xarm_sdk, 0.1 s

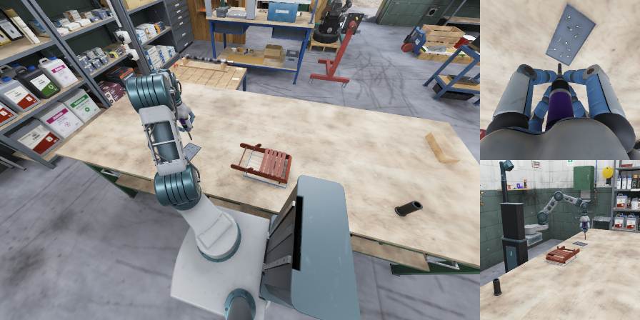R 420 -478 166, 0 -5 -100, 87 -49 2, 22, tips 0 -21 156, 21 0 156, 0 20 156, -20 0 155. Base. Head -75 54. Camera -41 92 778, 15 -57 -81, -97 -26 0
arm.set_servo_cartesian([420.2, -477.9, 166.2, 178.8, 2.7, 60.5])
arm.set_gripper_position(117)
arm.move_thumb(0.0, -21.0, 155.6)
arm.move_index(21.1, 0.0, 156.1)
arm.move_middle(0.0, 20.1, 155.9)
arm.move_ring(-20.4, 0.0, 154.9)
base.move(0.0, 0.0, 0.0)
head.move(-75.0, 54.0)

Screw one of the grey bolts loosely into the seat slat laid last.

arm.set_servo_cartesian([443.2, -480.8, 160.5, 178.7, 2.9, 62.4])
arm.set_gripper_position(38)
arm.move_thumb(0.0, 4.6, 139.9)
arm.move_index(-15.8, -5.0, 131.1)
arm.move_middle(0.0, -17.9, 126.6)
arm.move_ring(17.4, -5.0, 128.0)
base.move(0.1, 0.0, 0.0)
